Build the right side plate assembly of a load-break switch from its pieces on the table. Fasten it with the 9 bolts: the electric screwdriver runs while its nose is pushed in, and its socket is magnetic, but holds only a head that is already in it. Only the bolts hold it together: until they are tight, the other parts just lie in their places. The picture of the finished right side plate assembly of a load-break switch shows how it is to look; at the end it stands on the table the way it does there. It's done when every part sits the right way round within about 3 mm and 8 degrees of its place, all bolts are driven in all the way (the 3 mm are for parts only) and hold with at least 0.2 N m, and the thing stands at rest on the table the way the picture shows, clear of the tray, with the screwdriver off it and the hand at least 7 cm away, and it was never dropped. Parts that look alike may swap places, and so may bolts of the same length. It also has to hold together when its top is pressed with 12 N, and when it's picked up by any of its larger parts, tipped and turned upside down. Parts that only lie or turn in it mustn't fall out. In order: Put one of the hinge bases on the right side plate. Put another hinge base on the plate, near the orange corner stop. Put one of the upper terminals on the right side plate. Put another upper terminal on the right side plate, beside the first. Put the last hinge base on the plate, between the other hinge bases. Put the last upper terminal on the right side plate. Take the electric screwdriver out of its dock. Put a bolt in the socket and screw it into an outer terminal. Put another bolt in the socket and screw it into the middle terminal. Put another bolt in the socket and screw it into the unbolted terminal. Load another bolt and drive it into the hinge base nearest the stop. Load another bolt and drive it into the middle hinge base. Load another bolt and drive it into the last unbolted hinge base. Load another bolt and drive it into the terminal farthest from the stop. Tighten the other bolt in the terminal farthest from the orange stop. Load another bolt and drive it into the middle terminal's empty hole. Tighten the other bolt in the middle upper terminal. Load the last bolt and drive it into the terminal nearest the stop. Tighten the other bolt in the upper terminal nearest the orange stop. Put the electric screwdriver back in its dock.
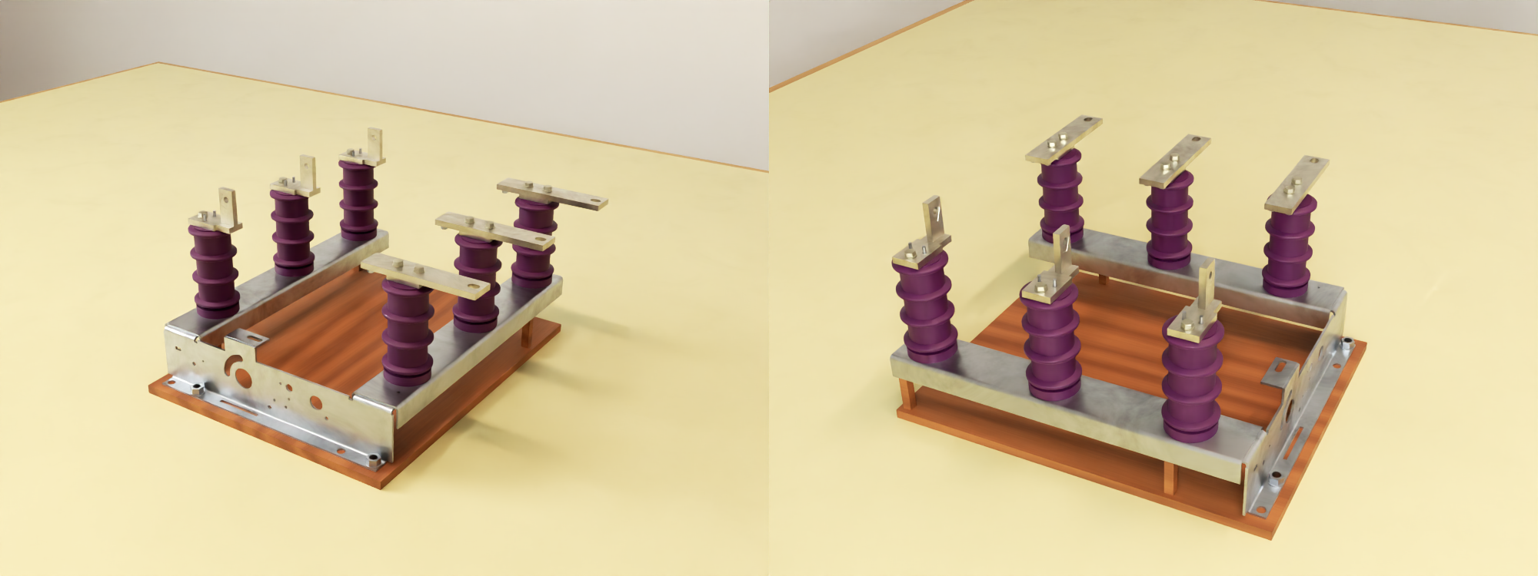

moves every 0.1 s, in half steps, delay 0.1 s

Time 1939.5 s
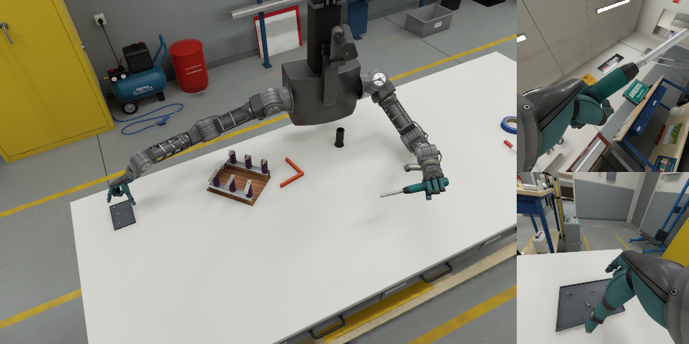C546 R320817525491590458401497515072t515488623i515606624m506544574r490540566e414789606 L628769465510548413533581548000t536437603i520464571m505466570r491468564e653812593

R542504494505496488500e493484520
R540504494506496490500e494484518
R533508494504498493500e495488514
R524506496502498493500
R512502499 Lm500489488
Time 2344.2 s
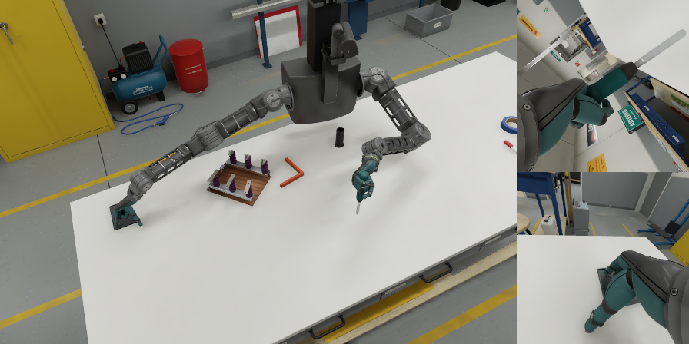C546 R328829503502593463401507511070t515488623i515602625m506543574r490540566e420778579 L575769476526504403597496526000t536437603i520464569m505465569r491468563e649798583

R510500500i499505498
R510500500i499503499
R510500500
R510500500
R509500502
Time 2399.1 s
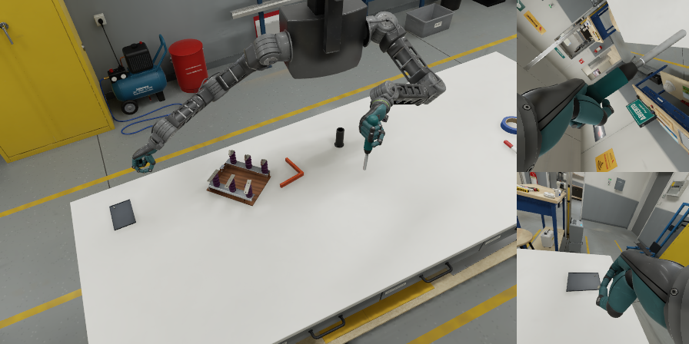C546 R353787537491595469401492507000t518539606i519552608m507544566r490542559e427748629 L576706476526504403597496526000t536437603i520464569m505465569r491468563e649735583

R536524528
R538526530
R538526530
R538526530i500498499e524510537
R538526528
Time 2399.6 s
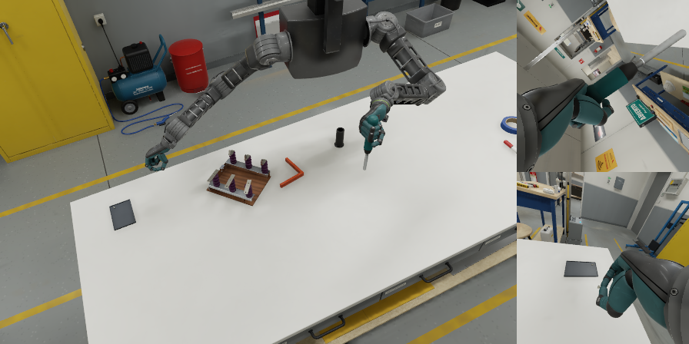C546 R363793545491595469401492507000t518539606i519552608m507544566r490542559e434752639 L576707476526504403597496526000t536437603i520464569m506465569r491468563e649735583

R536526528
R536526528
R538526528
R538526528
R536526528e527502533
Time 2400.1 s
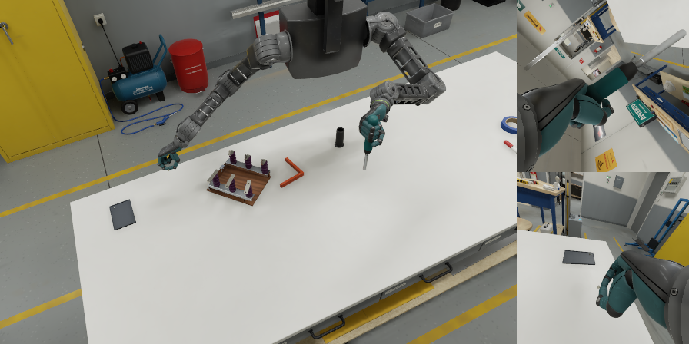C546 R373800553491595469401492507000t518539606i519552608m507544566r490542559e441755649 L576706476526504403597496526000t536437603i520464569m506465569r491468563e649735583

R531524525
R524518521 Lr499492490
R517512512
R512508507
hold
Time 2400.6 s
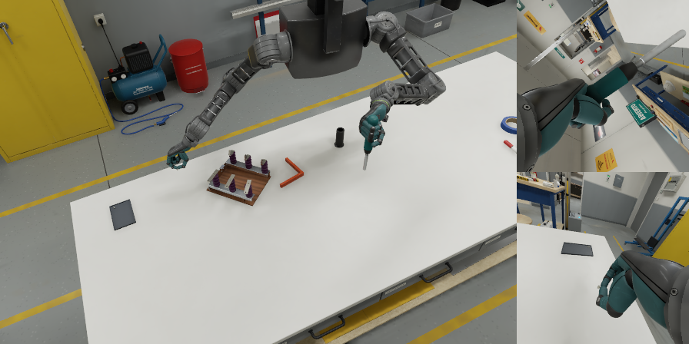C546 R380805559491595469400493506000t518539606i519552608m507544566r490542559e448756655 L576706476526504403597496526000t536437603i520464569m506465569r491468563e649735583

hold
hold
hold
R500500500
hold
hold
hold
Lr499491491
hold
hold
hold
hold
hold
hold
hold
Lm500488491
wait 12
Lm500489491
hold
hold
R501500498 Lr500491490
hold
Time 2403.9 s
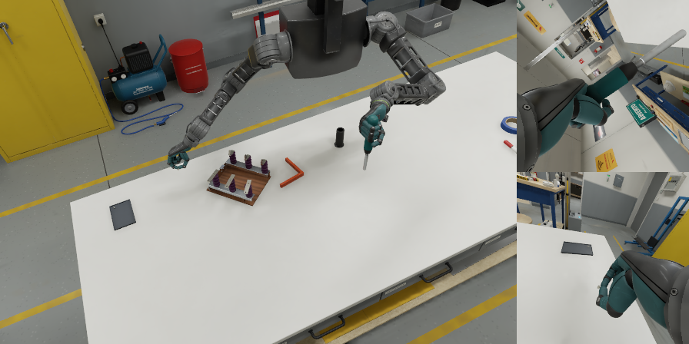C546 R381806559491595469400493506000t518539606i519552608m507544566r490542559e448756656 L576706476526504403597496526000t536437603i520464569m506465569r491468563e649735583

R503500495 B500500498
R502500493500498500500 B500500497
R504500491 B500500497
R504500491500498500500 B501500496
R505500488 B501500495
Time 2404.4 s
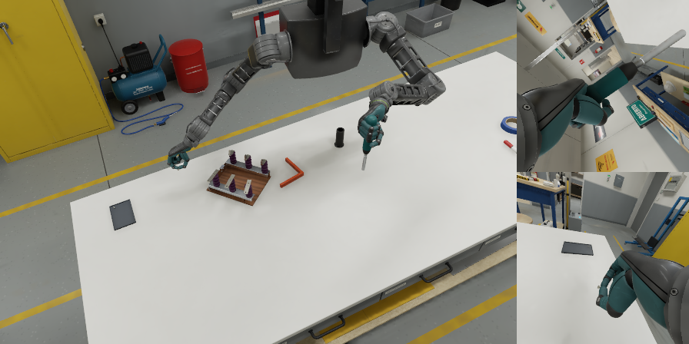C546 R381806559491595469400493506000t518539606i519552608m507544566r490542559e448757656 L574707476525504403597496525000t536437603i520464569m506465569r491468563e649735582

R507500486500498500500 B500500494
R509500485500496500500 B500500493
R509500485 B500500493
R510500481500496500500e492498492 B501500492
R509500479 B501500491
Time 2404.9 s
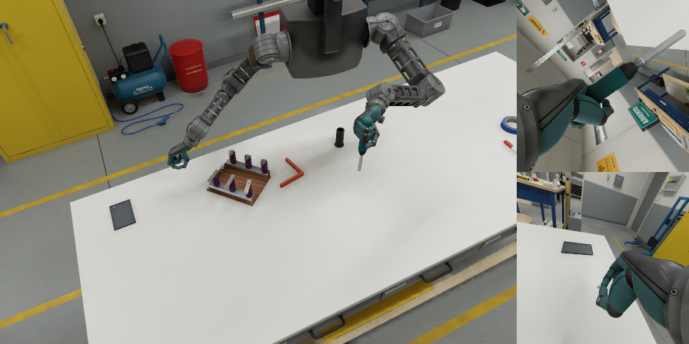C546 R381806559491595469400492506000t518539606i519552608m507544566r490542559e448758656 L570707475523504403597496522000t536437603i520464569m506465569r491468563e647735580

R509498477500496500500 B501500490
R513500476500496500500 Lr499492491 B501500490
R512500474500496500500 B501501489
R514500472500496500500 B501501488
R516500471500494500500 B501500487
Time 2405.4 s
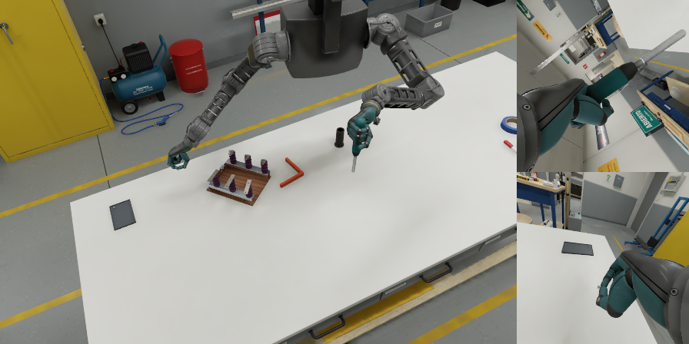C546 R381806558491595469400492506000t518539606i519552608m507544566r490542559e447758656 L564706474519504402598496519000t536437603i520464569m506465569r491468563e645735575

R513498470500494500500e491500488 Lm499489490 B501500486
R513498470500494500500 B501500486
R517502469500494500500 B501500486
R518502465500494500500 B501500485
R518500463500494500500 B501501484
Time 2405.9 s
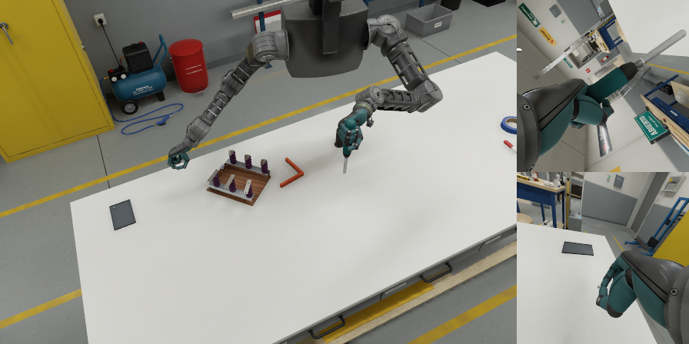C546 R381806558491595469400492506000t518539606i519552608m507544566r490542559e446759656 L555707473513504401599496513000t536437603i520464569m505465568r491468563e642735570

R518498463500492500500e489502482 B501501483
R521500462498492499500 B501500482
R517500461498494500500 Lm500488491 B501500482
R519500458500492500500 B501501481
R522500457500492500500e486502477 B501501481
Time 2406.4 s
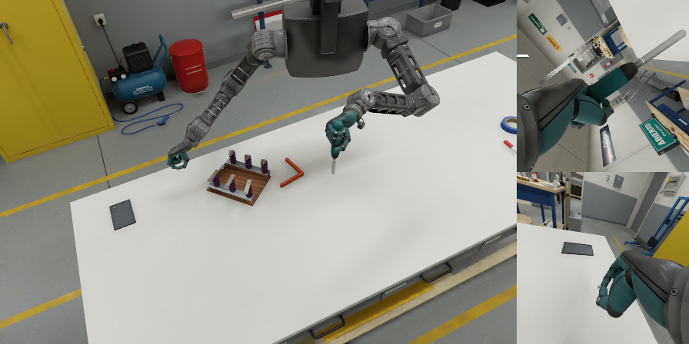C546 R381806558491595469401492506000t518539606i519552608m507544566r490542559e446761657 L544707472507504400600496507000t536437603i520464569m505465569r491468563e637735564

R522500457500492500500 B502500480
R520498456500492500500 B502500480
R522498454500492498500 B501501479
R526502454500492500500 B501501479
R524502455500492500500 B502501479
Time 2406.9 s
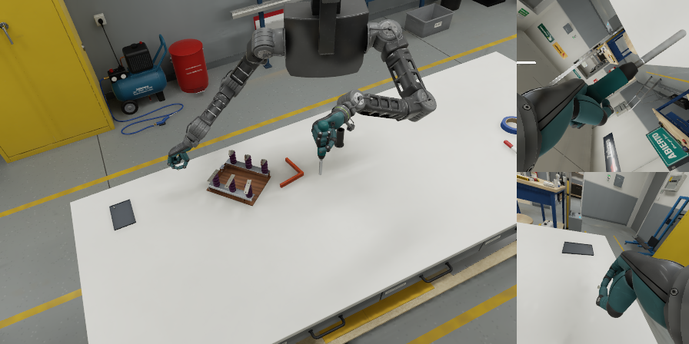C546 R381806559491595469400493506000t518539606i519552608m507544566r490542559e445762657 L532706472499504400600496499000t536437603i520464569m505465569r491468563e632735556

R522498449500490500500e487502472 B502501478
R524498449500490500500 B502501477
R523500453500490500500 B502501477
R525500451500490500500 B501501477
R524500449500492500500 B501501477
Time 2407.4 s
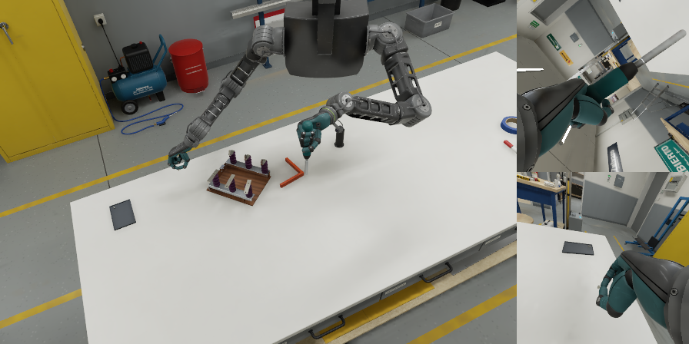C546 R381806559491595469400493506000t518539606i519552608m507544566r490542559e445764657 L518707473491504401599496490000t536437603i520464569m505465569r491468563e625735548

R524500449500492500500e490502469 B502501477
R526500446500490500500 B502501476
R526498446500490498500 B502501475
R526500448500490498500 B502501475
R526500446498490500500 B501501476
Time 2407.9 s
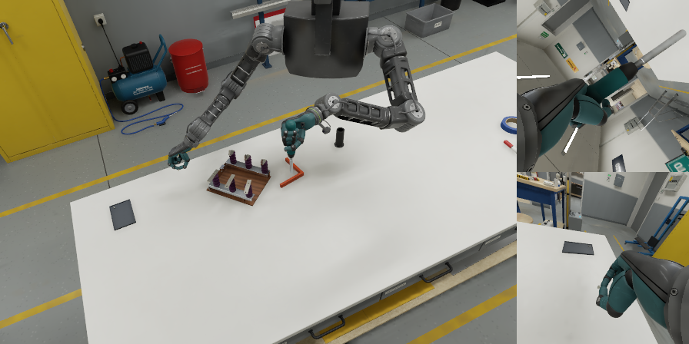C546 R381806558491595469400493506000t518539606i519552608m507544566r490542559e445765657 L504706476481504402598496481000t536437603i520464569m505465569r491468563e617735541

R525500444498490500500e492504469 B501501476
R526500446500490500500 B502501475
R523498445500490500500 Lm500489491 B502502474
R527500444500490500500 B502502475
R530502445500490500500 B502501475
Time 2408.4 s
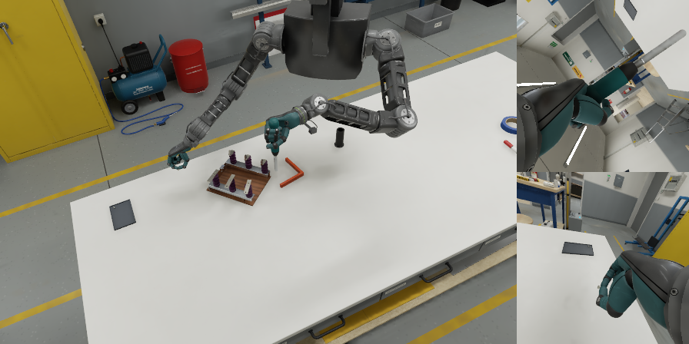C546 R381806558491595469400493506000t518539606i519552608m507544566r490542559e446767657 L489706480472504404596496472000t536437603i520464569m505465569r491468563e608735534

R525500444500490500500 B501501475
R523498445500488500500 B501501474
R526500446500488500500e494498467 B502501475
R525500444500490500500 B502502475
R525498444500490500500 B501502475
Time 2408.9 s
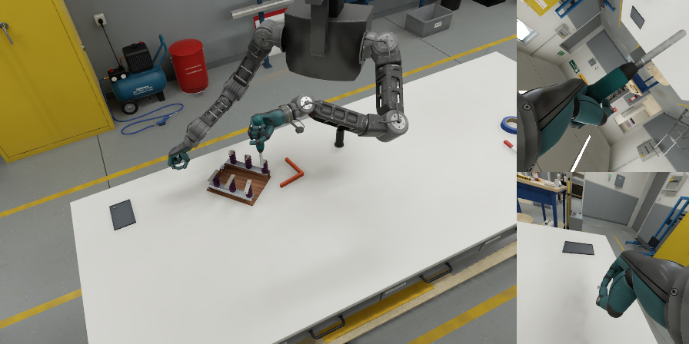C546 R381806558491595469400493505000t518539605i519552608m507544566r490542559e448767656 L475706486463504407593496463000t536437603i520464569m505465569r491468563e598735528

R528500446500490500500 B501502475
R524500447498490500500 B501502475
R523500445498490500500 B502501475
R525500444500490500500 B502501476
R522498445500490500500e496496466 B501502476
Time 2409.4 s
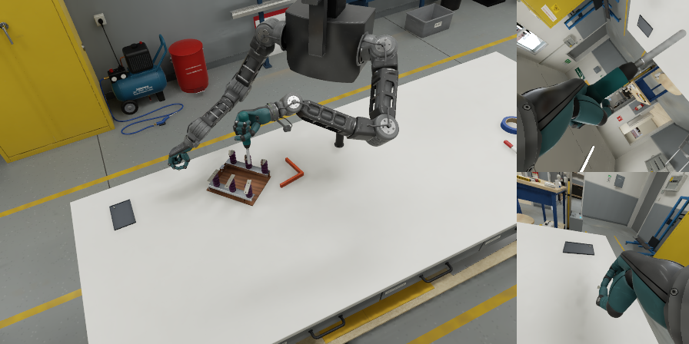C546 R381806558491594468400493506000t518539605i519552608m507544566r490542559e451768655 L462707492454504411589496454000t536437603i520464569m505465569r491468563e588735523

R526500448500490500500 B501502476
R524500449500492500500 B501502476
R522498447500492500500 B501501476
R522500449500490500500 B501501477
R521500450500490500500 B501502477
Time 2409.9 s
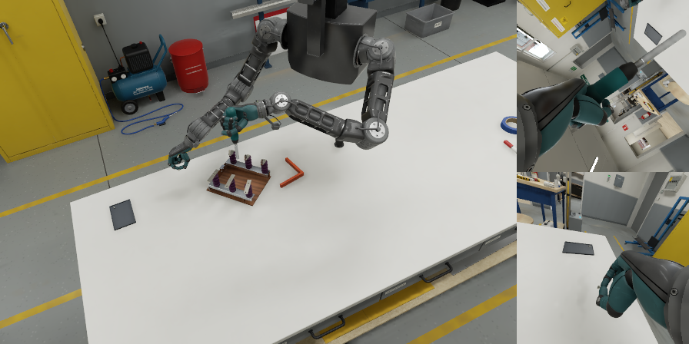C546 R382806558491595469400493506000t518539605i519552608m507544566r490542559e453768653 L450706500446504416584496446000t536437603i520464569m505465569r491468563e579735519

R523500451500492500500 B501502478
R522498449498492500500 B501502478
R519500452500492500500 B501501479
R520500454500490500500 B501501479
R520498454500490500500e496494474 B500501479
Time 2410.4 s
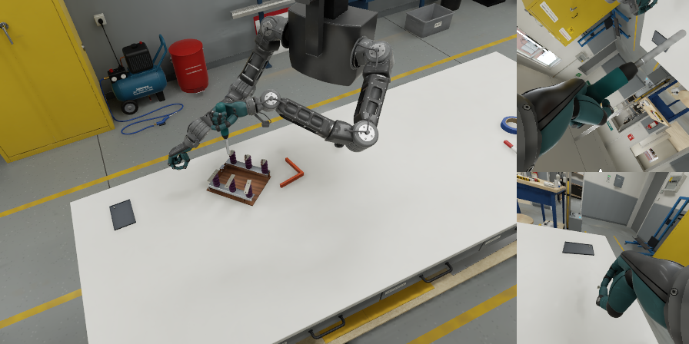C546 R381806558491595469400493506000t518539605i519552608m507544566r490542559e456767651 L439707508440504420580496440000t536437603i520464569m505465569r491468563e570735516

R522500455500492500500 B500502479
R520500456500492500500 B501502480
R518500456500492500500 B501501481
R514498457500494500500 B501501482
R516500463500494500500 B500501482
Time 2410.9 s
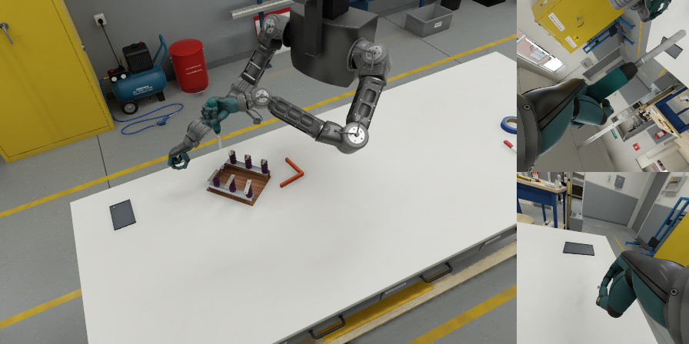C546 R381805558491595469400492506000t518539605i519552608m507544566r490542559e458766651 L431706517434504425575496434000t536437603i520464569m505465569r491468563e561735515

R517500461500492500500 B500502483
R518500463500492500500 B501501483
R514500464500494500500 B501501484
R512496464498494500500 B500501485
R515500468500494500500 B500501485
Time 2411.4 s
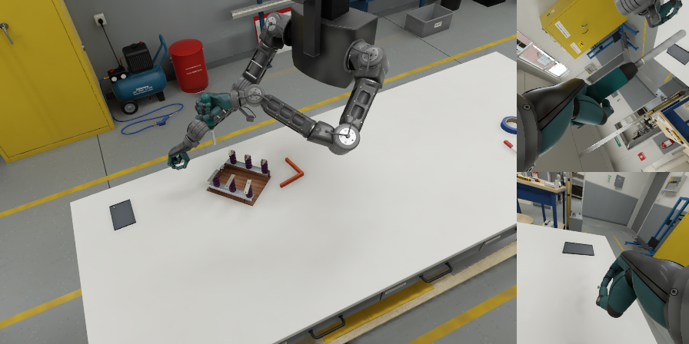C546 R381805558491595469400492506000t518539605i519552608m507544566r490542559e460765649 L424706524429504430570496429000t536437603i520464569m505465569r491468563e554735514

R515502469500494500500 B500501486
R511498469500496500500 B500501486
R511498470500496500500 B501501487
R512500472500496500500 B501501488
R510500475500494500500 B500501489
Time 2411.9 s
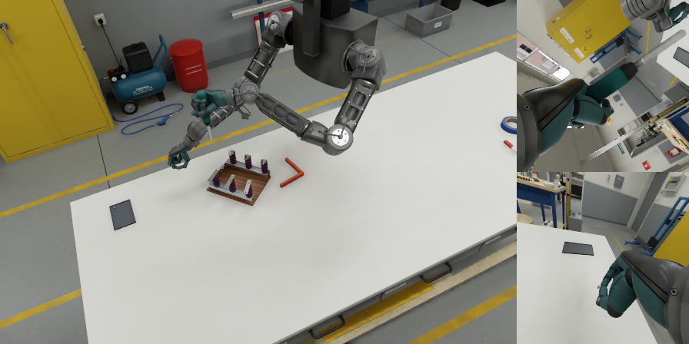C546 R381806558491595469400492506000t518539605i519552608m507544566r490542559e462763648 L419706531425504433566496425000t536437603i520464569m505465569r491468563e548735513

R511500477e496494491 B500501490
R509500479500496500500 B500501490
R505498480 B500500491
R508500482500496500500 B500500492
R506500484 B500501493
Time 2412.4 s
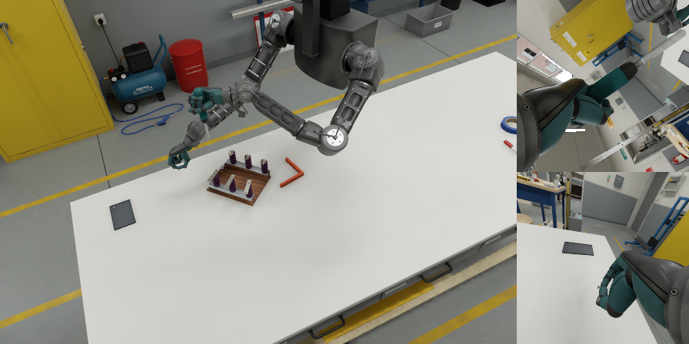C546 R382805558491595469400492506000t518539605i519552608m507544566r490542559e462762648 L416706535423504436564496423000t536437603i520464569m505465569r491468563e543735513

R506500484500498500500 B500501493
R504500484 Li502492488 B500500494
R501500489500498500500 B500500495
R502500493 B500500496
R504500493 B500500497
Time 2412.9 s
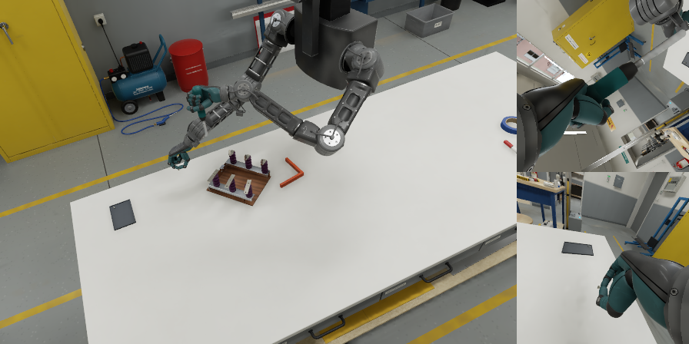C546 R381805559491595469400492506000t518539605i519552608m507544566r490542559e463761647 L414706538422504438562496421000t536437603i520464569m505465569r491468563e541735513

R502500493498498500500 B500500498
hold
R500500498 B500500499
hold
Li501492488
hold
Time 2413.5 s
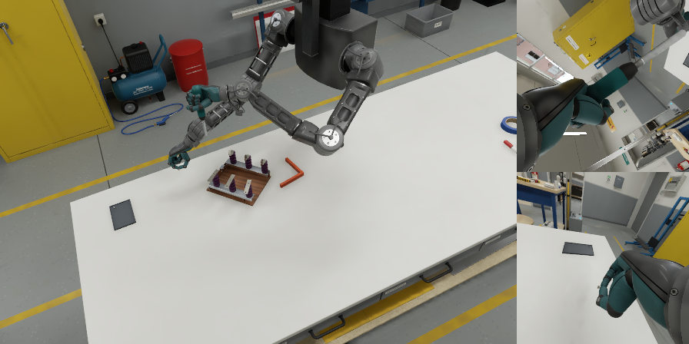C546 R382805559491594468400492506000t518539605i519552608m507544566r490542559e464761648 L413706539421504439561496421000t536437603i520464569m505465569r491468563e540735513

hold
hold
hold
hold
hold
hold
hold
hold
hold
hold
hold
Li501492487
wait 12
Lr500491491
hold
hold
hold
hold
hold
hold
Lr499491491
Rt501502499
hold
hold
hold
hold
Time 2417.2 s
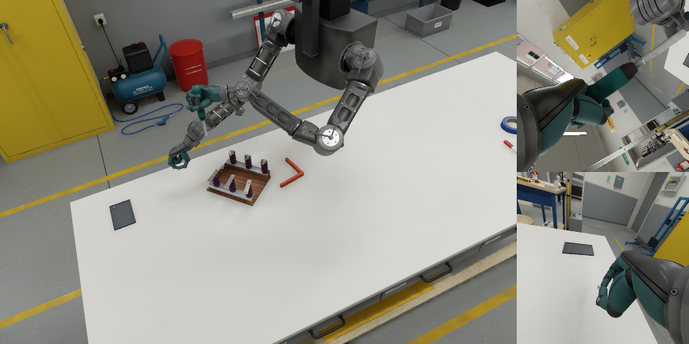C546 R382805559491594468400492506000t518539606i519552608m507544566r490542559e464761648 L413706539421504439561496421000t536437603i520464569m505465569r491468563e540735513

hold
Li500492488
hold
hold
hold
Lr499492490
Li501492487
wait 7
Li502492488
hold
hold
hold
hold
hold
hold
Rt500502499
hold
hold
hold
hold
Li501492488
Lr500491491
hold
R500500500498498499500 L499504496501504498500
R500498500496496499500e491500515 L498508492503510497500
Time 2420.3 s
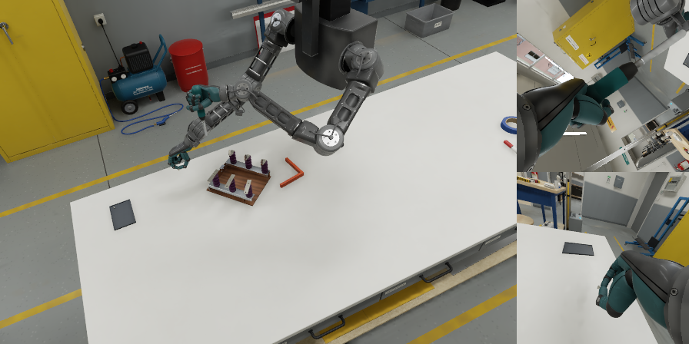C546 R382805559491594468400492506000t518539606i519552608m507544566r490542559e464761648 L413706539421504439561496421000t536437603i520464569m505465569r491468563e540735513

R500498502493494498500 L497516486505518497500
R500498502488492495500e488500528 L494526485509524496500
R502500501484490494500 L492536477511530495500
R501500504484488494500 L492540475514532499500
R502498501486490495500 L493536473517526502500
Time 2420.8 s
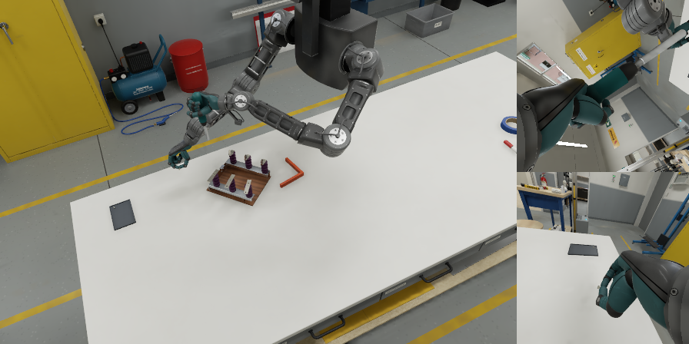C546 R382805559496591460400496500000t518539606i519552608m507544566r490542559e461761653 L411713537411509454546500411000t536437603i520464569m505465569r491468563e546729506

R500496502489492497500 L494532477517520502500
R500500502489492497500 L491528482515516502500
R500500502488490495500e505506513 L491534471518512506500r499492491e493418487
R503498503486488493500 L489546466527510510500
R505498503482488494500 L490556469532508513500e482506509
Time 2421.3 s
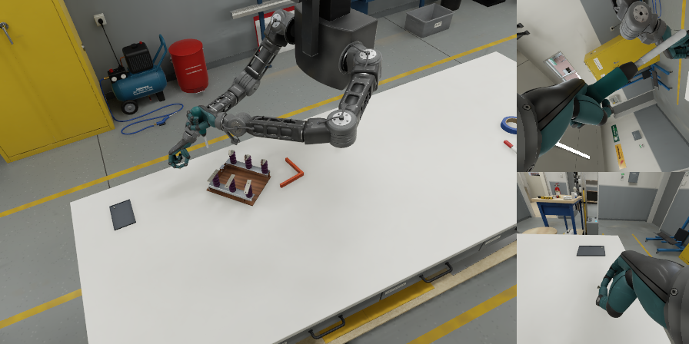C546 R383805559504586449400500492000t518539606i519552608m507544566r490542559e462763658 L409722530404510472529515406000t536437603i520464569m505465569r491468563e548709499

R501500506482488494500 L487552474532502513500
R503500503484488492500 L486550475531492511500i501492487
R502498501484486492500 L486548477529484509500
R502500501482486494500 L486548479529478507500
R502500501482488494500 L487544482528474503500e498576533
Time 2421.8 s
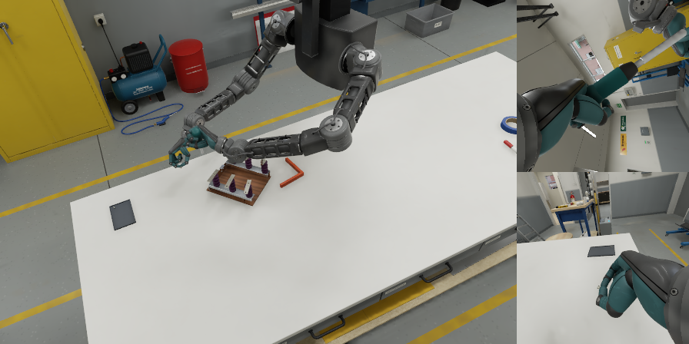C546 R384804559516576438402504480000t518539606i519551608m507544566r490542559e460763663 L406737523404507473528545415000t536437603i520464569m505465568r491468563e545720503

R502500501484488492500t500503499 L487542482524470498500
R500498502482488494500 L489538480521468495500
R500500502482488494500 L489536482518468491500e498570542
R503502503484488492500i501497499 L488532486518468487500
R502498501482486492500 L488528486515468484500
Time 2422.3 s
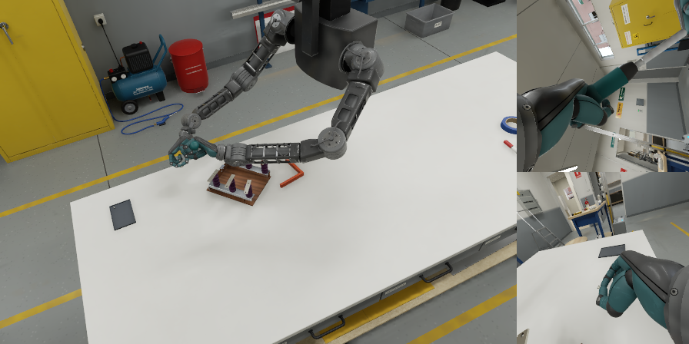C546 R385804559528564429405505468000t518539606i519552608m507544566r490542559e458761666 L403749517415516450549561437000t536437603i520464569m505465568r491468563e544740514

R502498501482486494500 L488526486514470482500
R502500500484488494500 L487526489514470480500i501492488
R502500500486490495500 L486526487513472476500
R500498500489492497500 L487524489513474476500
R500498500493496498500 L489518490511478479500
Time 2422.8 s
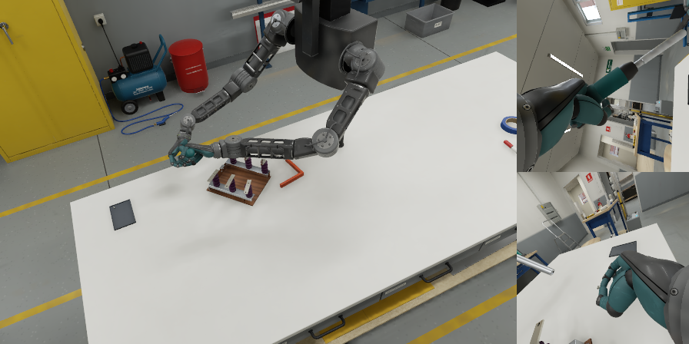C546 R387803560540551424410505456000t518539606i520551608m507544566r490542559e458761663 L401758512437536431573556462000t536437603i520464569m505465568r491468563e538744521

R502500500496498499500 L492514494508484482500
L495508495505490488500m500488492
L498504499504494493500
Lr499492490
hold
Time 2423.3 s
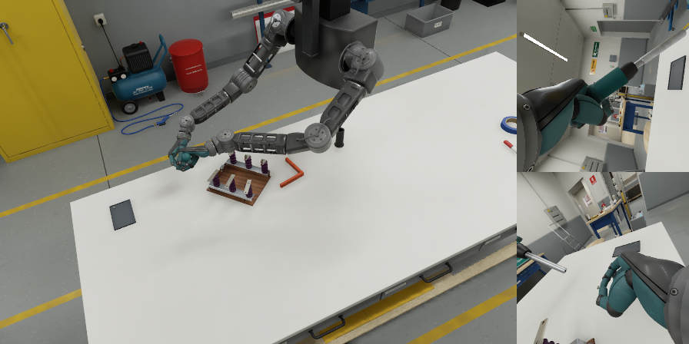C546 R387803560542547423411504454000t518539606i520551608m507544566r490542559e458761661 L399762510452548426585547476000t536437603i520464569m506465569r491468563e532741524

hold
hold
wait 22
Rt501503498 Lr500491491
hold
hold
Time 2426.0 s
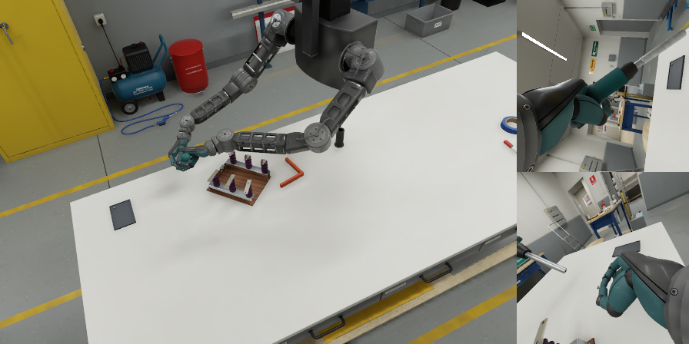C546 R387803560542547423411504454000t518539606i520551608m507544566r490542559e458761661 L399762510453548426585547476000t536437603i520464569m506465569r491468563e532741524

hold
Lm500489491
hold
hold
Lr499492491
hold
hold
hold
hold
hold
hold
hold
Lm500488492
hold
hold
hold
hold
hold
hold
Lr499492490
hold
hold
hold
hold
hold
hold
hold
hold
hold
Lm499488491
hold
hold
hold
hold
hold
hold
hold
hold
Lm500488491
hold
hold
hold
hold
Lm500488492
hold
Lr500491491
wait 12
Lm501488491r499492490
hold
hold
L499502502502498500500
L499506504503496497500
